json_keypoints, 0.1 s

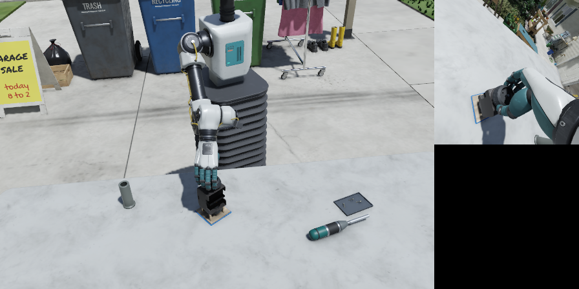R 599 -320 916, 1 -2 -100, 90 -44 2, 49, tips 16 15 124, 21 78 125, 4 80 125, -12 75 122, -28 75 109. Base. Camera 1513 -626 1750, -77 28 -58, 38 92 -6
{"arm": {"points": [597.2, -317.9, 1035.9, 567.5, -305.4, 915.3, 629.6, -335.5, 916.6], "thumb": [15.8, 14.9, 124.3], "index": [21.5, 77.8, 125.3], "middle": [3.5, 79.9, 125.3], "ring": [-12.2, 74.6, 121.6], "little": [-27.9, 75.4, 109.3]}, "base": [0.0, 0.0, 0.000]}

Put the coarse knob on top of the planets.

{"arm": {"points": [596.4, -317.4, 1034.0, 573.5, -308.3, 913.5, 622.0, -331.8, 914.6], "thumb": [15.4, 22.5, 123.5], "index": [21.1, 74.7, 124.5], "middle": [3.7, 76.7, 124.8], "ring": [-12.0, 73.3, 121.4], "little": [-27.8, 75.3, 109.3]}, "base": [0.1, -0.2, -0.001]}
